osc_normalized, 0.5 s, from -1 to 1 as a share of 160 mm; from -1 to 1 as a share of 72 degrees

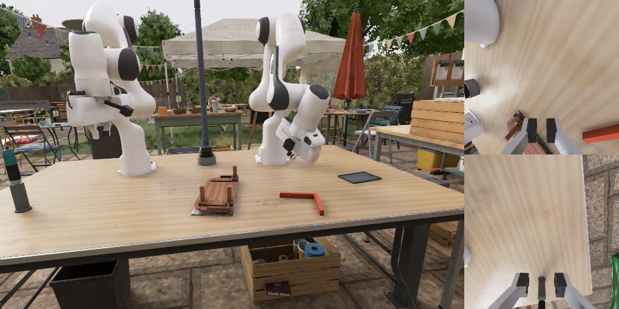R 520 -329 271, 0 0 -100, 96 -28 0, 30. L 403 325 131, -46 -14 -88, 78 41 -47, 11. Camera 1301 -38 380, -96 13 -25, 14 99 -3

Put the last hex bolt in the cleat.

[0.000, 0.000, 0.000, 0.000, 0.000, 0.000, 0.24, -0.142, 0.664, -0.051, 0.190, 0.115, 0.284, 0.72]
